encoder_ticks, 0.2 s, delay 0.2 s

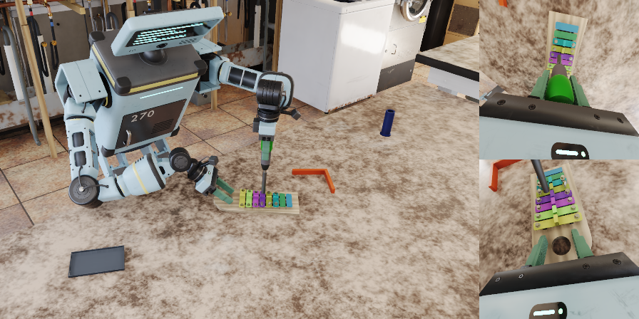R joints 74 22 -60 111 -149 62 23, 528 40 27, 51 58 -63, 76 -66 0, 48. L joints 120 21 -67 75 82 -111 98, 595 131 195, -1 0 -100, 71 -71 0, 38. Torso joints 327. Base. Camera 1486 -697 915, -66 54 -53, 62 79 3
2894,2297,1363,3315,356,2753,2306,48,3416,2283,1282,2907,2985,786,3165,38,327,0,0,2048

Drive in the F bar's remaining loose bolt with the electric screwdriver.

2889,2295,1360,3308,354,2752,2304,48,3472,2210,1195,2753,3015,849,3101,28,329,0,0,2048
